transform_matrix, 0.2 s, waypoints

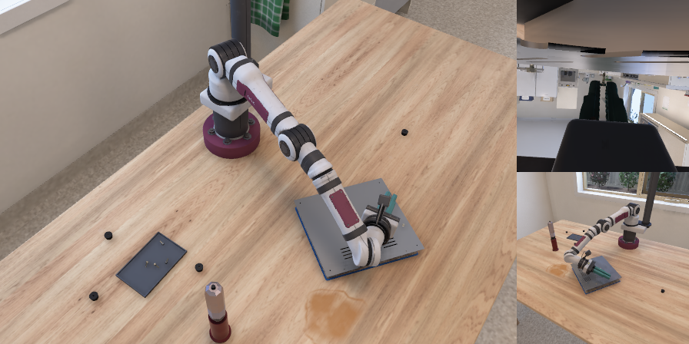R 490 53 58, -17 93 -33, -98 -18 0, 6. Camera 638 -694 986, -39 50 -77, 78 62 1
matrix: 0.054 -0.984 -0.167 0.490 -0.326 -0.175 0.929 0.053 -0.944 0.004 -0.330 0.058; gripper: 0.006

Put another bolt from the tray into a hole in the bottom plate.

matrix: 0.054 -0.985 -0.167 0.489 -0.326 -0.175 0.929 0.052 -0.944 0.004 -0.330 0.056; gripper: 0.000
